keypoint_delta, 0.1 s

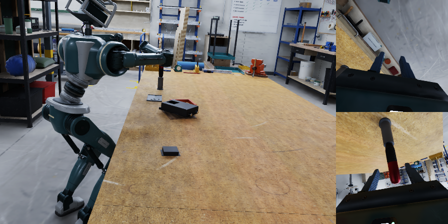R -48 319 2153, 45 62 65, -82 0 57, 70. L -342 369 2204, 0 100 0, -72 0 69, 43. Base. Camera 511, 2 30 95, 100 -6 0

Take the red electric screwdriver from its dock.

R505511508499500500498500499 L500500500 B500500500
